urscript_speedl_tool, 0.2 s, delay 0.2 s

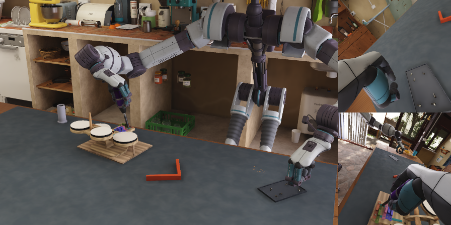R -205 597 1626, 21 98 3, 74 -14 -65, 25, tips 22 36 153, 33 80 154, 9 83 153. L 443 717 1158, 0 100 0, 78 0 63, 0, tips 24 -44 134, 27 -72 136, 9 -54 93. Base. Camera 1547, 0 37 93, 100 0 0

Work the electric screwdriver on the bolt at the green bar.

speedl(in_tool([0.000, 0.000, -0.006, 0.02, 0.00, 0.08]), a=5) # right
rq_move(234) # right
set_thumb([0.000, 0.000, 0.000]) # right
set_index([0.000, 0.000, 0.000]) # right
set_middle([0.000, 0.000, 0.000]) # right
speedl(in_tool([0.000, 0.000, 0.000, 0.00, 0.00, 0.00]), a=5) # left
rq_move(255) # left
set_thumb([0.000, 0.000, 0.000]) # left
set_index([0.000, 0.000, 0.000]) # left
set_middle([0.000, 0.000, 0.000]) # left
set_base([0.000, 0.000, 0.00])
